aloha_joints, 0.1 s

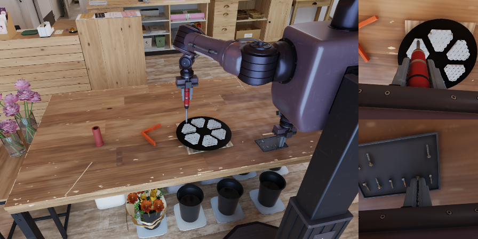R joints 44 38 -90 88 -55 -34 -52, 356 -155 775, 0 0 -100, 2 -100 0, 2. L joints 91 30 -121 56 -64 17 -61, 607 303 976, 0 0 -100, 0 -100 0, 29. Torso joints 874. Base. Camera -520 563 1644, 80 -16 -58, -20 -98 -1
[1.587, 0.526, -2.105, 0.971, -1.125, 0.295, -1.059, 0.27, 0.763, 0.660, -1.579, 1.528, -0.967, -0.586, -0.904, 0.02, 0.874, 0.000, 0.000, 0.000]

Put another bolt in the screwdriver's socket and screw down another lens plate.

[1.585, 0.524, -2.105, 0.970, -1.123, 0.293, -1.057, 0.00, 0.762, 0.659, -1.580, 1.526, -0.965, -0.586, -0.906, 0.00, 0.874, 0.000, 0.000, 0.000]
